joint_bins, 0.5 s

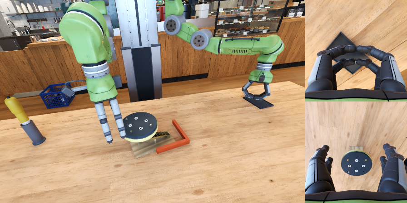R joints -5 32 20 64 68 -157 -122, 613 -149 165, 0 0 -100, -97 -26 0, 126, tips 18 -74 146, 18 74 147, -18 74 147, -18 -74 147. L joints 50 1 52 40 48 -113 37, 417 519 22, 13 -12 -98, -66 -75 1, 0, tips 18 8 130, 18 -8 129, -18 -9 130, -18 9 130. Torso joints 708. Base. Camera 971 -53 437, -84 8 -53, 14 99 -7

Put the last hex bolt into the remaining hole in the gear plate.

128 127 131 127 130 125 130 255 128 128 128 128 128 128 128 128 128 128 128 128 119 98 146 153 150 123 131 1 128 128 128 128 128 128 128 128 128 128 128 128 126 128 128 128
